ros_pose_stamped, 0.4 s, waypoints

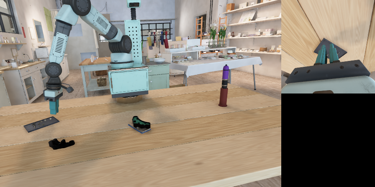R 255 -425 71, -3 -18 -98, 98 -18 0, 14. Camera 1149 -133 392, -94 18 -29, 20 98 -6
pose: {position: {x: 0.2552, y: -0.4252, z: 0.0705}, orientation: {x: 0.764, y: 0.639, z: -0.070, w: 0.058}}
gripper: {position: 0.0138}

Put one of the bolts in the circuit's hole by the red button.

pose: {position: {x: 0.2188, y: -0.5071, z: 0.0523}, orientation: {x: 0.886, y: 0.451, z: -0.100, w: 0.051}}
